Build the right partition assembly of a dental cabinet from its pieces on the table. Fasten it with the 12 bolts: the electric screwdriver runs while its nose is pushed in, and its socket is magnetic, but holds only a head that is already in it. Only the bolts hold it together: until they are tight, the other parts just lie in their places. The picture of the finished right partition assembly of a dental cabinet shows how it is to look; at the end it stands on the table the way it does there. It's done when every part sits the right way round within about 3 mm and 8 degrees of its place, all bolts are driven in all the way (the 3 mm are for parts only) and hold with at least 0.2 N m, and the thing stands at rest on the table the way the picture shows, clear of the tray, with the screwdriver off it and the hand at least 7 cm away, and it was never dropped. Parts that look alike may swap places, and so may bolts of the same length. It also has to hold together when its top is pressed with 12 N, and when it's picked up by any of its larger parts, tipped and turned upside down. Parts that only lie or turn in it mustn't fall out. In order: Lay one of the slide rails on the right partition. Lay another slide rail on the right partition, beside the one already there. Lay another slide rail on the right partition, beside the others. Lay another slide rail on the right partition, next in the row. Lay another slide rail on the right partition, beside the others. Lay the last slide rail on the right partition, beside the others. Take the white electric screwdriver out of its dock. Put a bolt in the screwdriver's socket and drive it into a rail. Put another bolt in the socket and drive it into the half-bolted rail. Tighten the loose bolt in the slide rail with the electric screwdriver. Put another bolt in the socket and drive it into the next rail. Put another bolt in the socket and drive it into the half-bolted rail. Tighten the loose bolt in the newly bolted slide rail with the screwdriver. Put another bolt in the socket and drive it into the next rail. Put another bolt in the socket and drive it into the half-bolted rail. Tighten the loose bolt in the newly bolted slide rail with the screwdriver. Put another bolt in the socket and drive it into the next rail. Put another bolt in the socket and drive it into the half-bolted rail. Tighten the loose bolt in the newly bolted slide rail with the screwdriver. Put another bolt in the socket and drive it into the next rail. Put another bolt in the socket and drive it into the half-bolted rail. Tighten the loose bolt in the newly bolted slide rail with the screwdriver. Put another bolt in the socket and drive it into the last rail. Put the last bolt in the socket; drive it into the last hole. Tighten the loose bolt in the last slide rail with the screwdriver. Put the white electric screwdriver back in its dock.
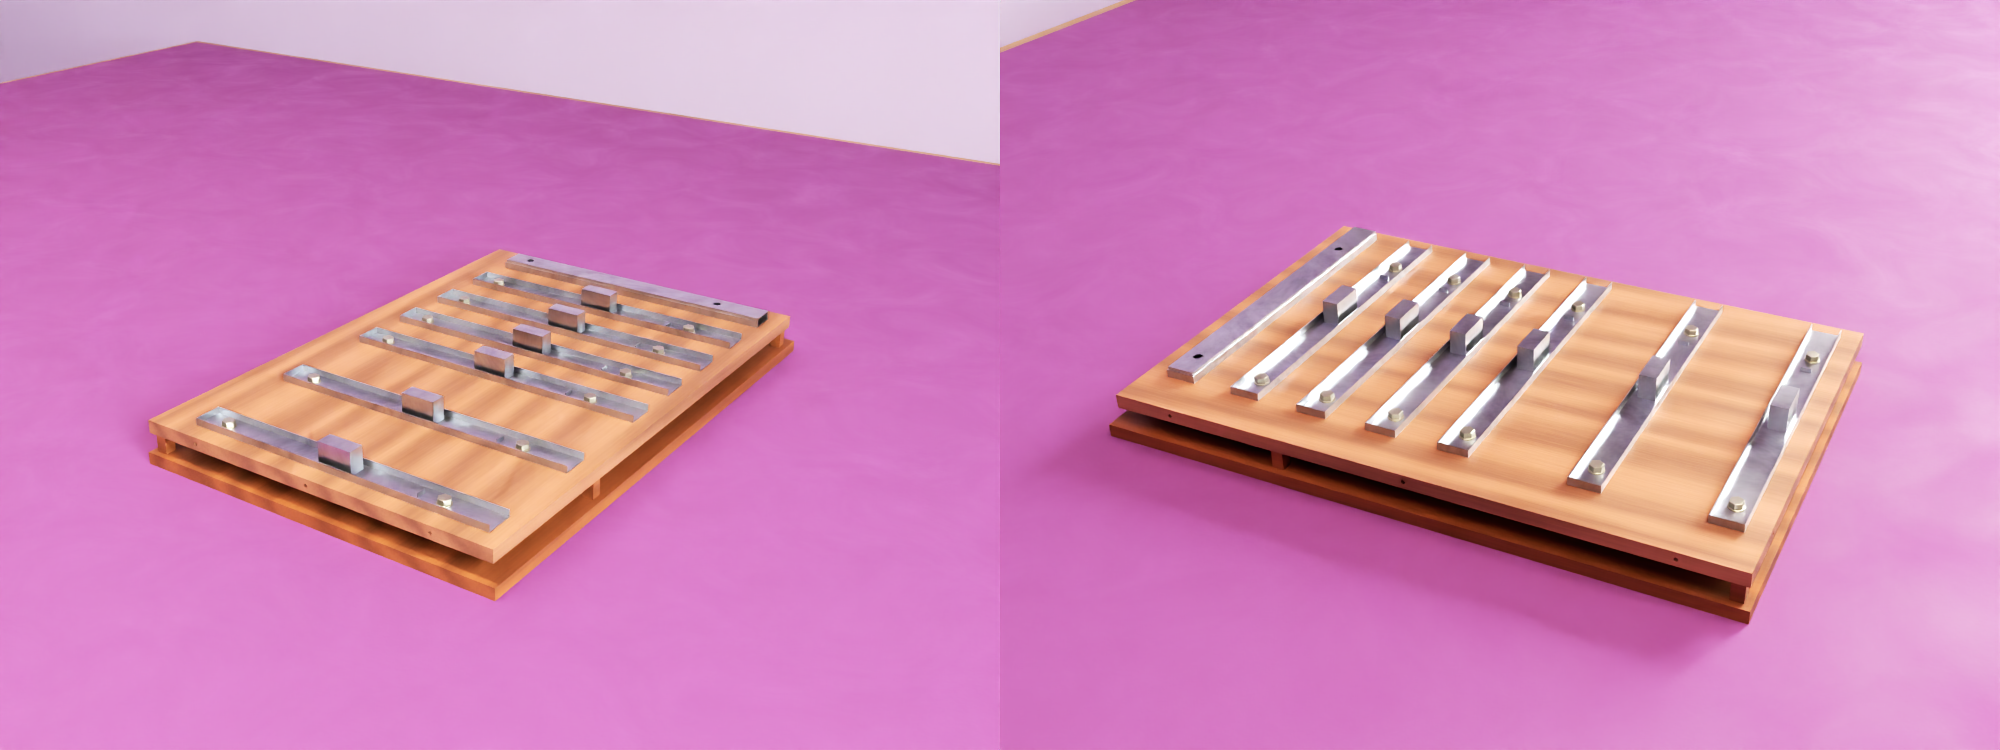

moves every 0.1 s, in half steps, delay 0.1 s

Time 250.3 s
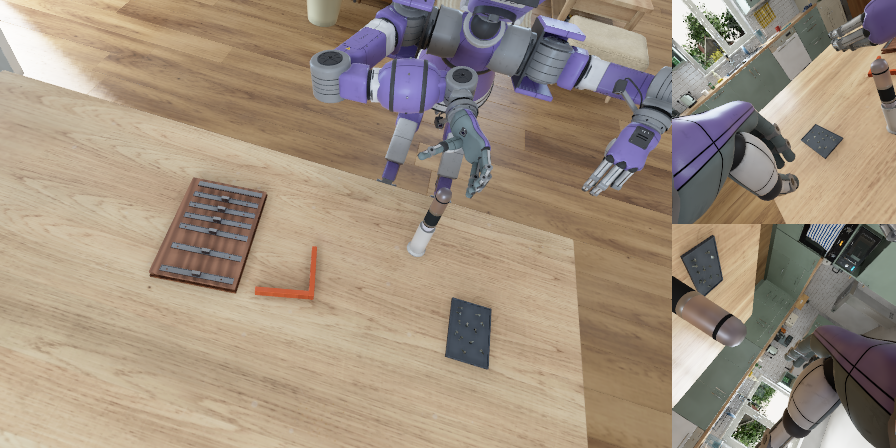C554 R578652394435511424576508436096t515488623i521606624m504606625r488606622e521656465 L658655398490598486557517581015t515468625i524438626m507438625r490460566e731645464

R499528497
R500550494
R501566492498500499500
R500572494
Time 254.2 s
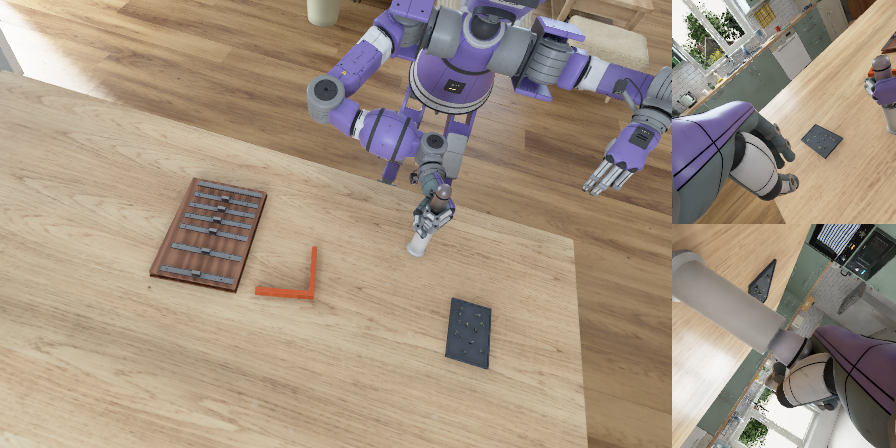C554 R574691387435510424576508436000t535562604i520536570m505536571r491533566e520677471 L658655398490598486557517581015t515468625i524438626m507438625r490460566e731645464

R500452500r500508486
R499440502m500506486r500508485
R498432499501500498500i500511487
R499426497m500506486e495456490
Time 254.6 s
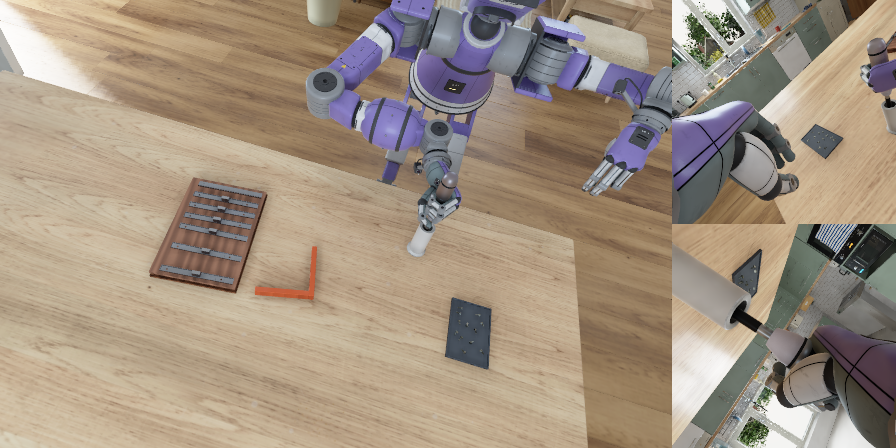C554 R574677386436511424577508436000t535562604i520535570m505536570r491532565e519670470 L658655398490598486557517581015t515468625i524438626m507438625r490460566e731645464

R500428500
R503430503i501511488
R503448505
R501466503
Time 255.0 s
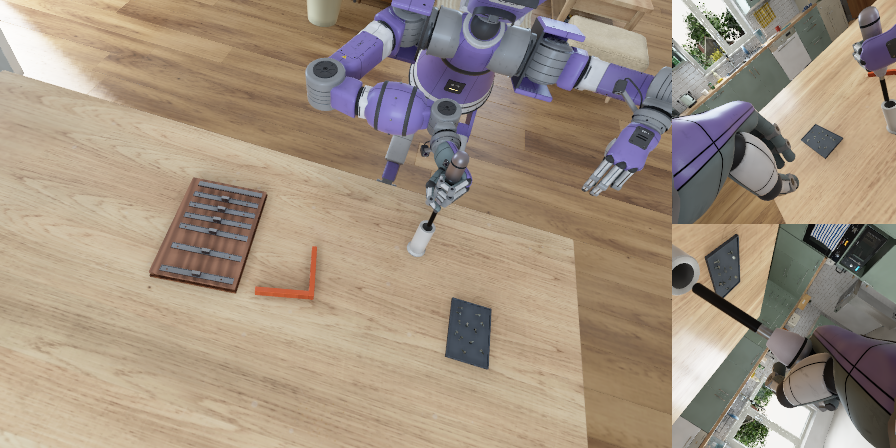C554 R574665387436511424577508436000t535562604i520535570m505536570r491532565e519663468 L658655398490598486557517581015t515468625i524438626m507438625r490460566e731645464

R500484500m500506486
hold
hold
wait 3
Rm500506485
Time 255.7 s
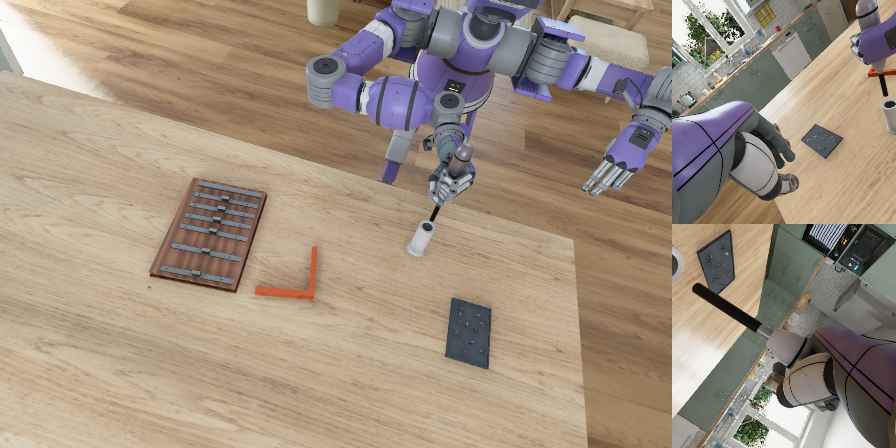C554 R574664387435511424576508436000t535562604i520535570m505535570r491532565e519662468 L658655398490598486557517581015t515468625i524438626m507438625r490460566e731645464

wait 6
Ri501511489
hold
hold
B502501500
B510505500
B523511500
R500502494503500499500 B536517500
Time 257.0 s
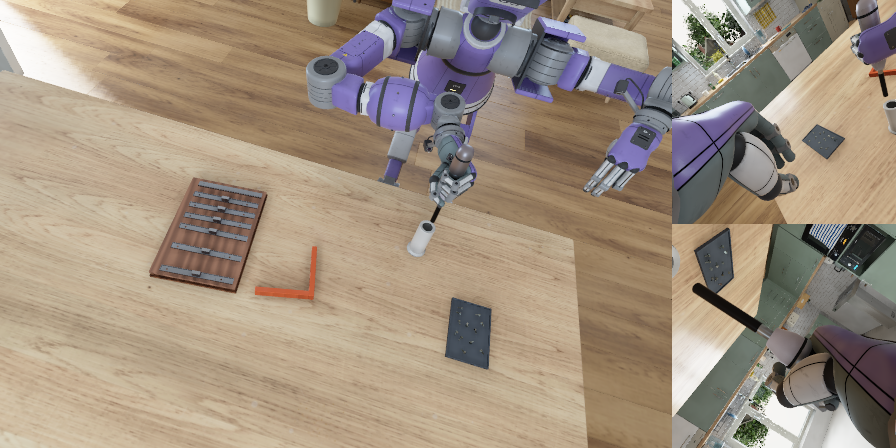C554 R575663383436510424576507436000t535562604i520535570m505535570r491532565e520662463 L659654394490598485557518580015t515468625i524438626m507438625r490460566e732645459

B545522500
Ri501512489 B552525500
B555527500
B556527501
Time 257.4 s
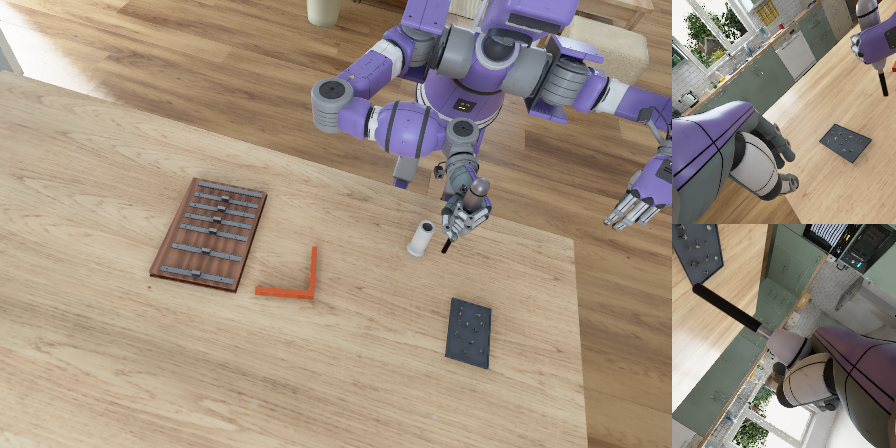C554 R580663355436511424576508436000t535562604i520536570m505536570r491532565e524662440 L664655366490598486557517581015t515468625i524438626m507438625r490460566e736645435

Rr500509485 B553525501
B547522500
B539519500
B527513500
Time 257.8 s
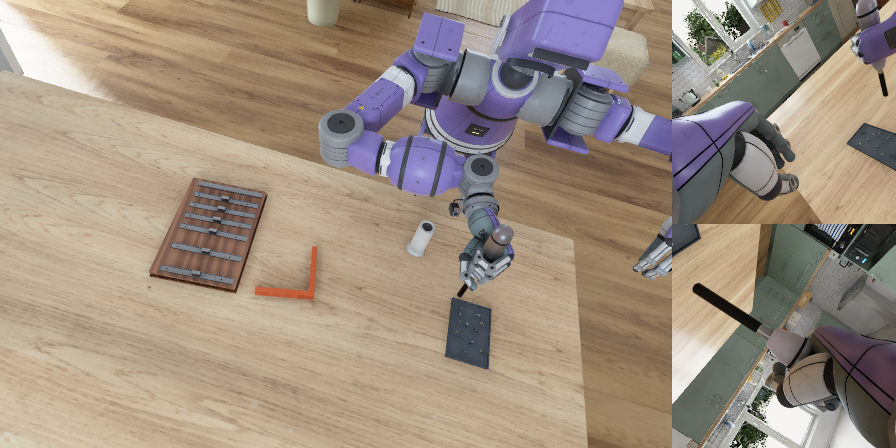C554 R583664335436511424576508436000t535562604i520536570m505535570r491532565e528662417 L668655346490599486557517581015t515468625i524438626m507438625r490460566e741645413

Rr500509486 B516508500
Rm500507486
hold
hold
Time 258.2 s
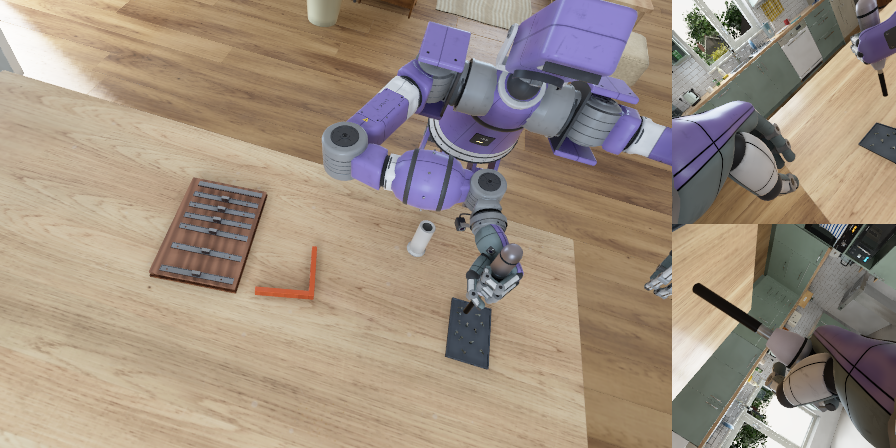C554 R584663332436511424576508436000t535562604i520536570m505536570r491532565e529662412 L668655343490598486557517581015t515468625i524438626m507438625r490460566e741645408

hold
hold
hold
hold
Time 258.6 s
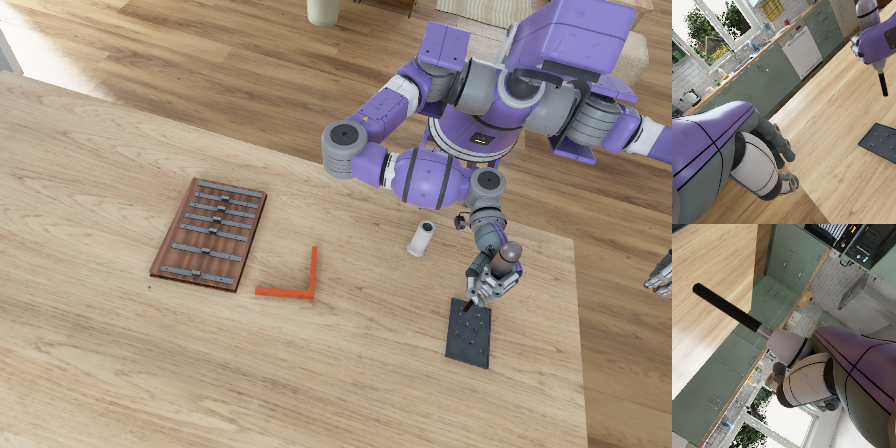C554 R584664332436511424577508436000t535562604i520536570m505536570r491532565e529662413 L668655343490598486557517581015t515468625i524438626m507438625r490460566e741645409

hold
hold
hold
hold
hold
hold
hold
Rr499509486
hold
hold
hold
Rm501507486
hold
hold
hold
Rr500509487
hold
hold
hold
Rm500507486
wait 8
Lt500501500i500498500
Lt499510502i499487503m499507494
Rm499506486 Lt499526502i496471502m498518476
Lt500537500i494463499m499518460
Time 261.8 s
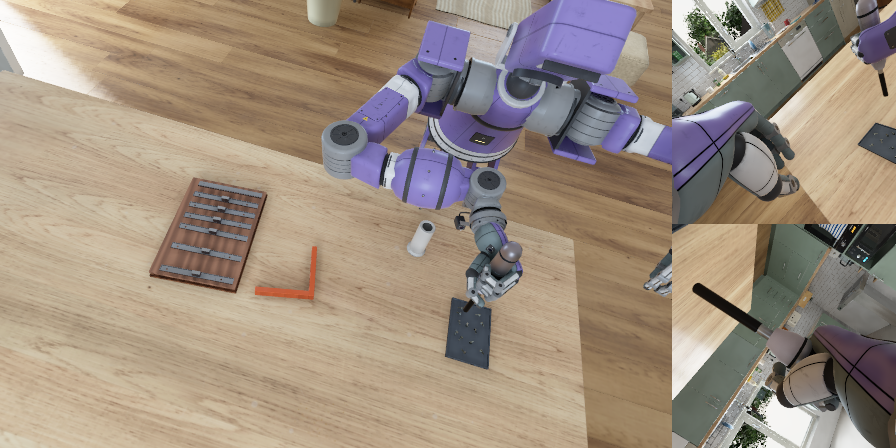C554 R584664332436511424577508436000t535562604i520536570m505536570r491532565e529662412 L668655343490598486557517581026t514477626i523425628m506447618r490460566e741645409

Lt501535497i494469496m500510462
Li497482496m501502476
Li497494497m501499488
Li498498499m501499493
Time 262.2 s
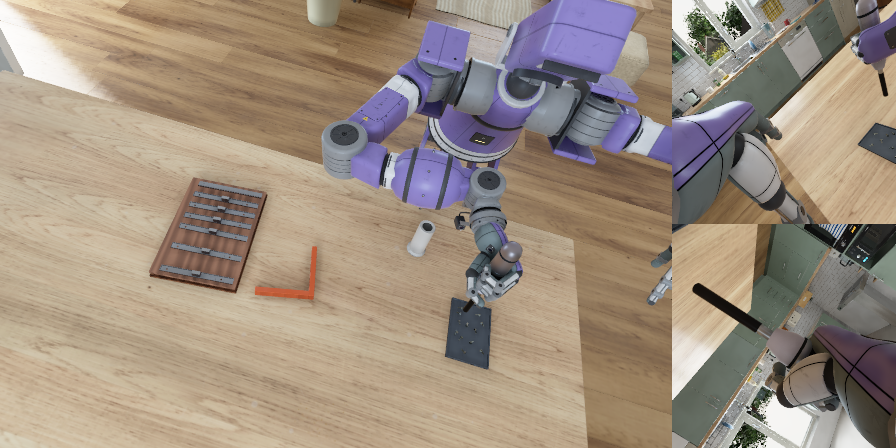C554 R584664332436511424577508436000t535562604i520536570m505536570r491532565e529662412 L668655343490598486557517581070t515511623i517395624m506457578r490460566e741645409

Rm500507486
hold
hold
hold
Rm501506485
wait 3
L494504498500502500500
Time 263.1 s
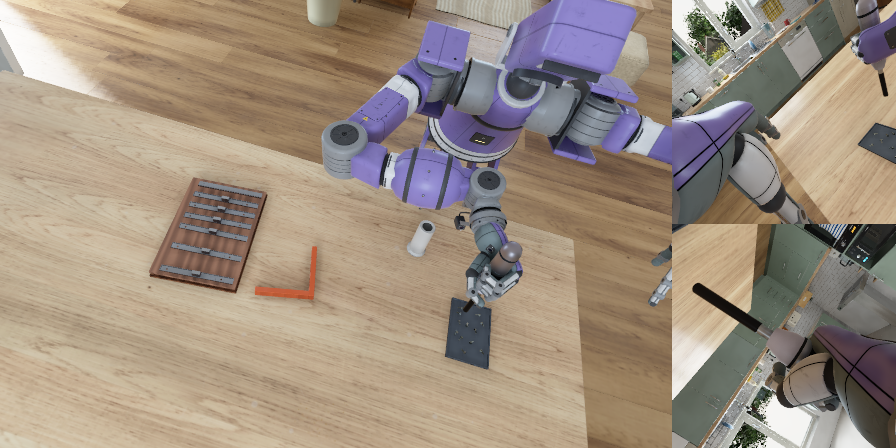C554 R584664332436511424577508436000t535562604i520536570m506535570r491532565e529662412 L668655343490598486557517581072t515512623i515395624m507456574r490460566e741645409

L488510498500506500500t500493502i500508502
L474524496503514499500t500487502i500514502
L461538491503520497500t500485500i500516497
L446552486503526497500t500488498i500512494
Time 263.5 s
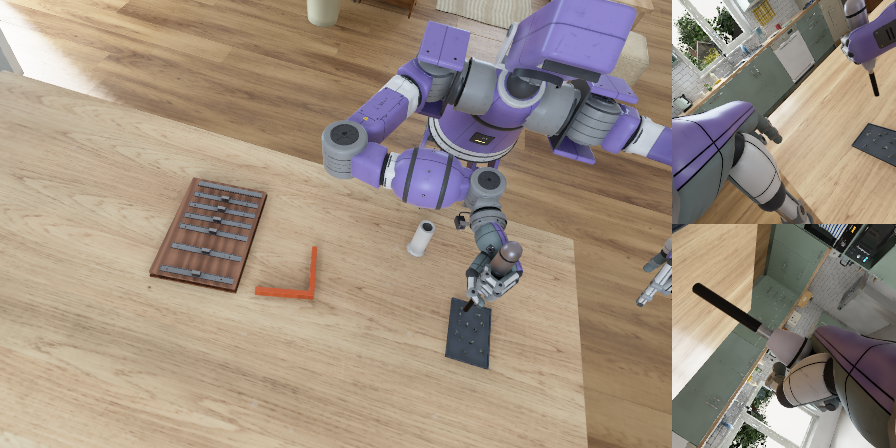C554 R584663332436511424577508436000t535562604i520536570m506535570r491532565e529662412 L663660342490599488564516575053t515501625i515408625m507456574r490460566e740645405

Rm500507486 L437560486503532497500t500492493i500510487
L431564486503536497500t500490486i501511485
L431566486503534497500t500490485i501511489
L429566485503534497500t500490488i501510494
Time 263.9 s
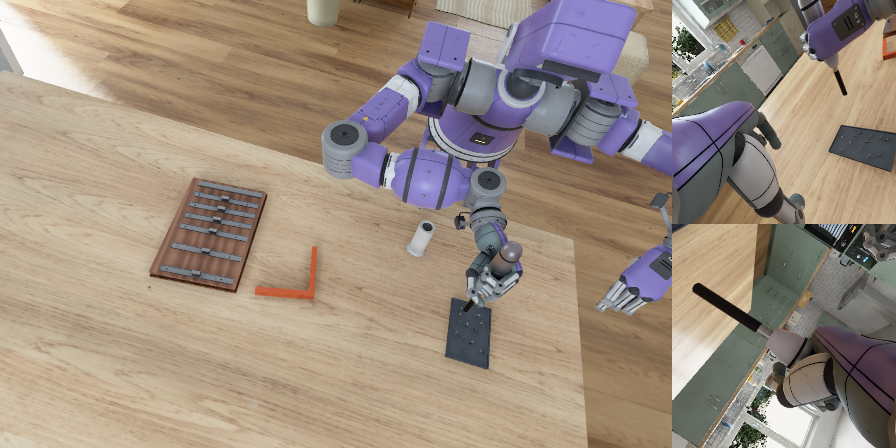C554 R584663332436511424576508436000t535562604i520536570m506536570r491532565e529662412 L649673338490599493581512557033t516487612i516423609m507456574r490460566e733648395

L430566483501536496500t501488494i501509499e452512448
L431566486501536496500t501490498i501512500
L431566486501536496500t501489499i501512500
L433566486501534496500i501505500
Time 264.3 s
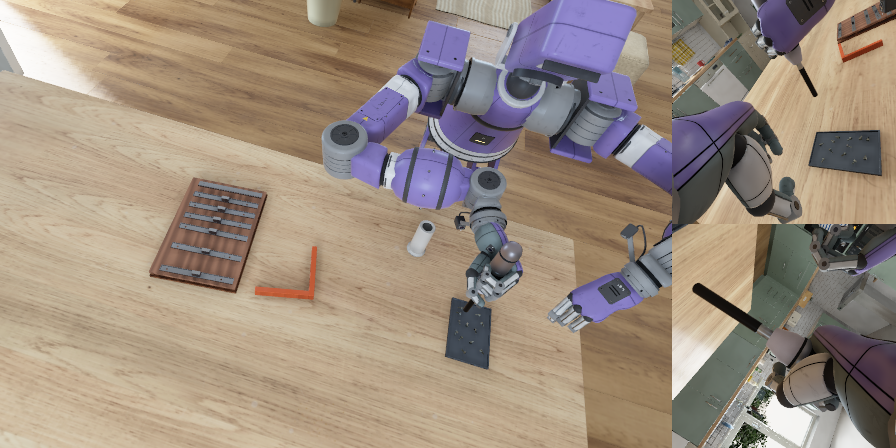C554 R584663332436511424576508436000t535562604i520536570m506536570r491532565e529662412 L634688335492600498594508534014t517475607i518436608m507456574r490460566e721652384

L434564484500534494500t501495500i501505500
L434566484500534494500t501494500
L429568485499534496500t500496500i500501499
L428566487499534496500t500501499i500504498m500500499r500500499
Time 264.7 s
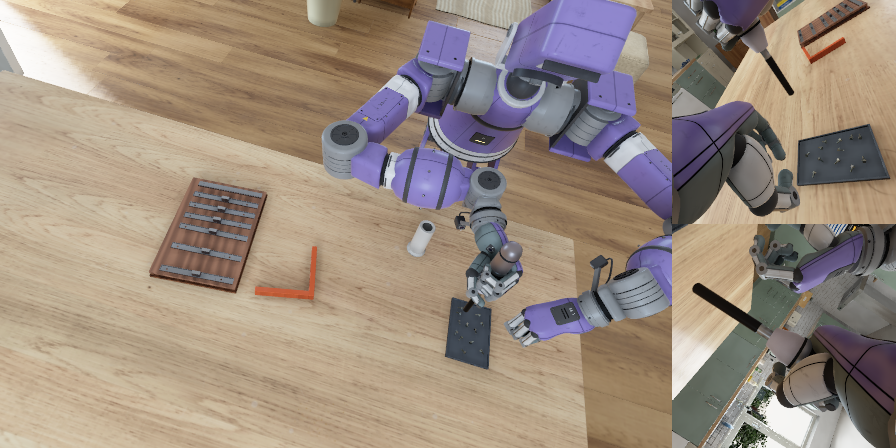C554 R584664332436511424576508436000t535562604i520536570m506536570r491532565e529662412 L619702332496600500600504509004t518467607i518441608m507456574r490460566e705658375

L430562488499534496500t500500498i501505498m500500497r500500497e409524470
L441552489499530496500
L453544491499524496500t500498499m500500497r500500497
L470528494499514497500t500498500m500500497r500500497
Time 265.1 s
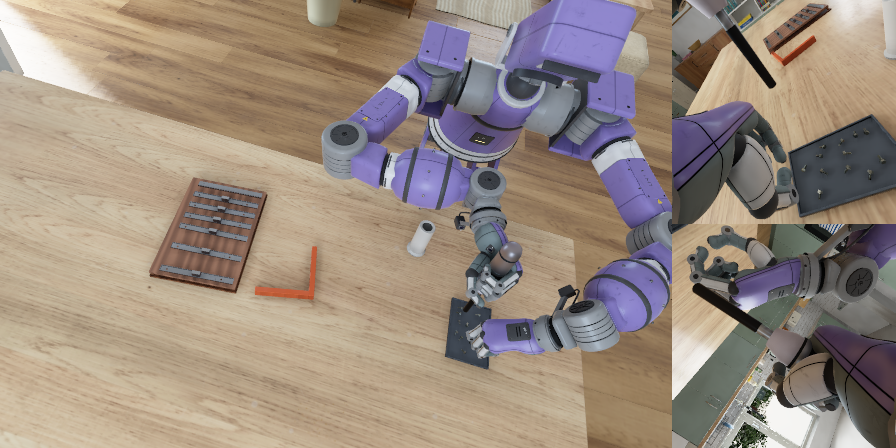C554 R584664332436511424576508436000t535562604i520536570m506536570r491532565e529662412 L606714330499600501599501486001t518467605i519445606m507456571r490460563e686664370

L484516499498508499500m500500497r500500497
L494506500t500499502i499496502m500500504r500500504
Lt500499501
Lt500499501
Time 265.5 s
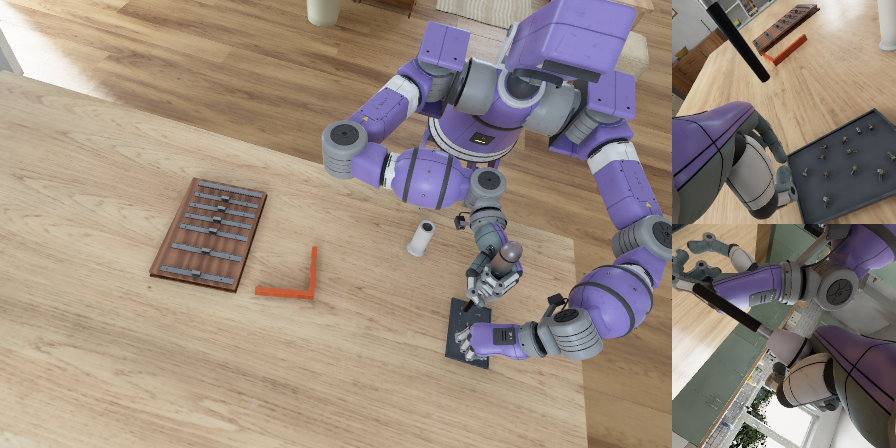C554 R584663332436511424577508436000t535562604i520536570m506536570r491532565e529662412 L604716329500600501598500483001t517466606i519443607m507456572r490460564e683665369

hold
hold
hold
Ri501512490
Rm499506486
hold
hold
hold
hold
hold
Ri501511489m500507485
hold
hold
Rm501507486
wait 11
Rm500506485
hold
hold
hold
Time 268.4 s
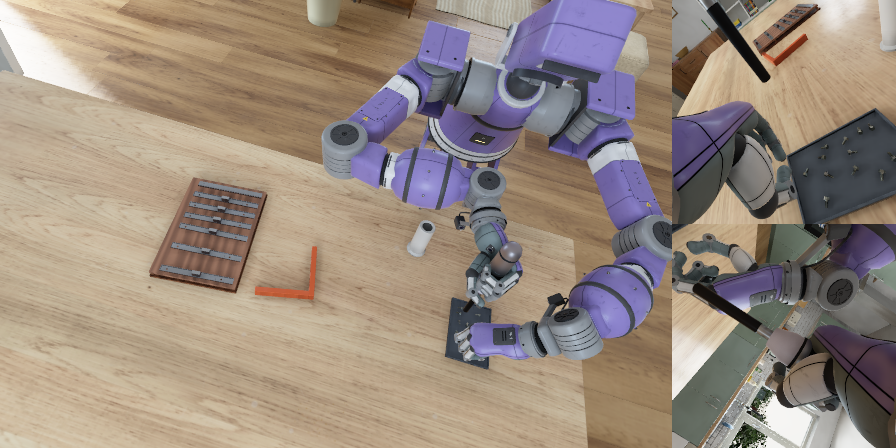C554 R584664332436511424577508436000t535562604i520536570m506535570r491532565e529662412 L604716329500600500598500483001t518465606i519442608m507456574r490460566e683665369

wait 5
R500496500 L500500500500504500500
R499490502 L499502502500508500500
R494482504 L498504506499516502500
R485474506 L497506508501526503500
R470468509 L497510509501536503500
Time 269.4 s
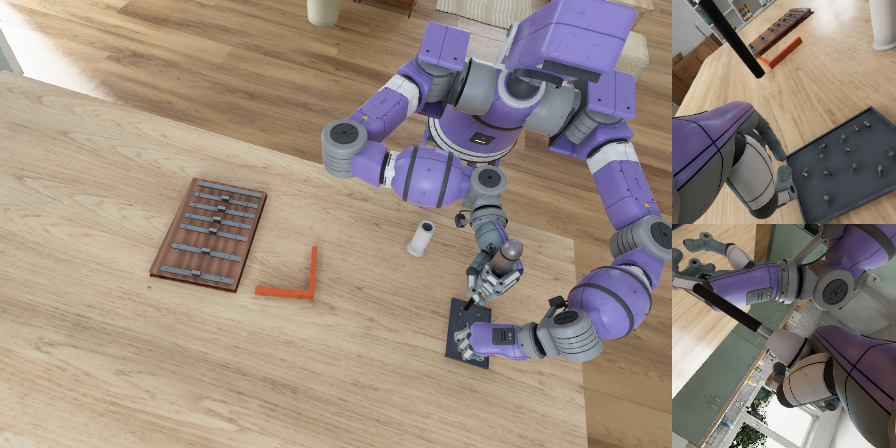C554 R583661332436511424577508436000t535562604i520536570m506535570r491532565e528660413 L604717330499600500596501474001t518465606i519442608m507456574r490460566e680666369

R454470512 L496512511501542503500
R447474514 L496514513501546503500
R449480513 L496516513501546503500
R463488509i502511489 L496514511501540503500
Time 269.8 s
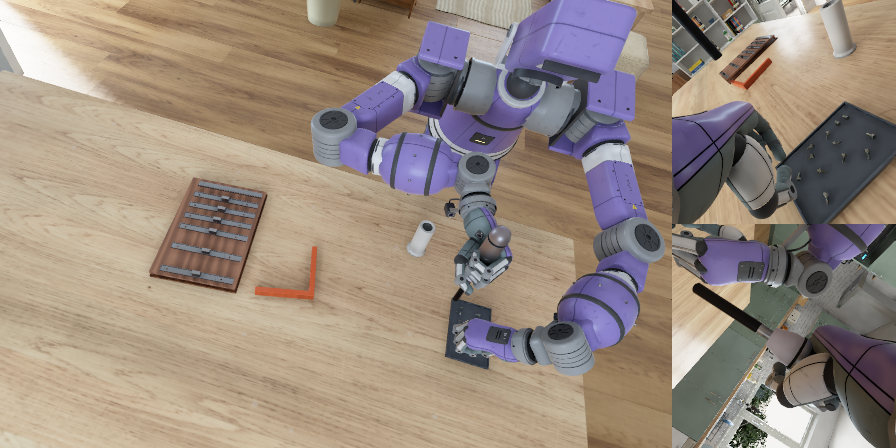C554 R574655335436511424577508436000t535562604i520536570m506535570r491532565e520657421 L603719332497600502583504445001t518465606i519442608m507456574r490460566e669668369

R477494505 L496514507502534501500
L498510506500524500500
R497498501 L499506504500512500500
Ri501511489 L502502501500504500500
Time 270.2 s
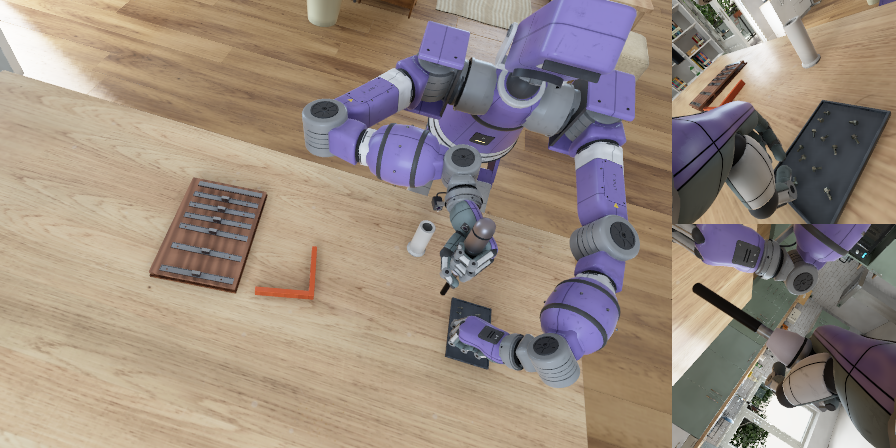C554 R569654336436511424577508436000t535562604i520536570m506535570r491532565e518657423 L602722334496600504570505428001t518465606i519442608m507456574r490460566e661668370

hold
Rm499507486
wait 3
Rm500507486
hold
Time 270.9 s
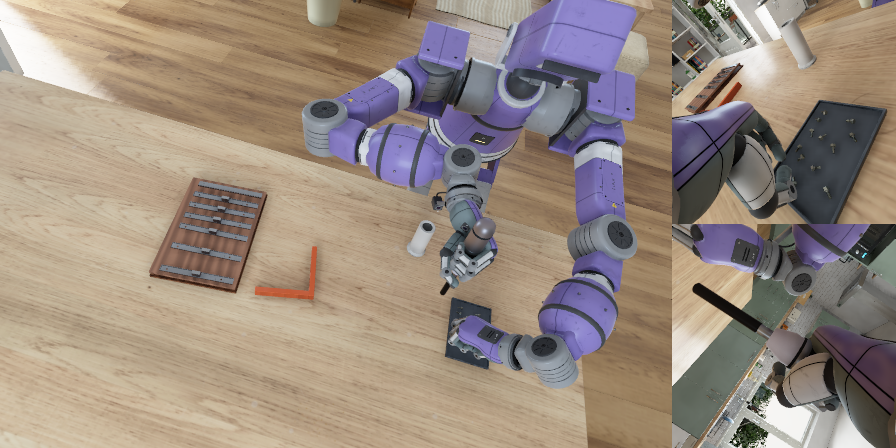C554 R570654336436511424577508436000t535562604i519536570m506536570r491532565e518657423 L602722334496600504569506428001t518465606i519442608m507456574r490460566e660668370

Ri501511489
hold
hold
hold
hold
Rm501507486
hold
hold
Ri500511489
hold
hold
hold
hold
Rm500507486
Ri501511489
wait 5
L501502503500502500500
L505504504498502499500
L509504505499504497500
L509504503499504497500
L508504503497504497500
